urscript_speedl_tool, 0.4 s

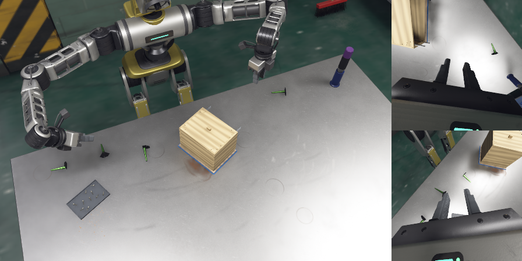R -409 1126 751, 46 75 48, 87 -28 -40, 34. L 239 1094 1009, 0 100 0, 68 0 74, 30. Base. Camera 2148, -1 82 57, 100 1 0

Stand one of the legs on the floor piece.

speedl(in_tool([-0.129, -0.175, -0.005, -0.34, 0.11, 0.60]), a=5) # right
rq_move(177) # right
speedl(in_tool([-0.001, 0.002, 0.000, 0.00, 0.00, 0.00]), a=5) # left
rq_move(186) # left
set_base([0.000, 0.000, 0.000])
